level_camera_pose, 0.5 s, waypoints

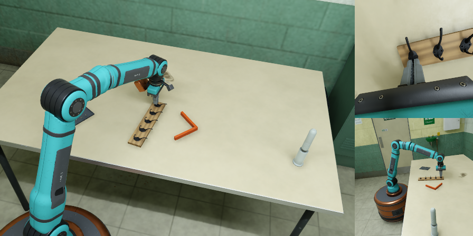R -46 1158 1275, 0 100 0, -35 0 -94, 4. Base. Camera 1199, 4 71 71, 100 -5 0
R488789569500600500465500406004 B500500500

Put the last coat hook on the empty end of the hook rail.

R489790569500600500465500406006
